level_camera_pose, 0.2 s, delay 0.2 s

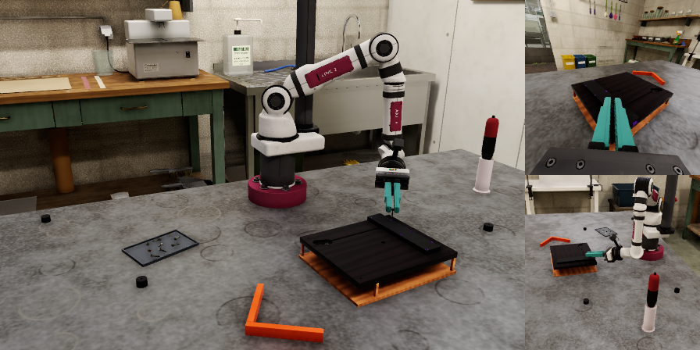R 301 448 1020, -20 25 -95, -98 0 21, 6. Camera 537, 0 34 94, 100 0 0
R575612505480525405402500521006

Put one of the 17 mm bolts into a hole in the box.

R575613505480525405402500521000
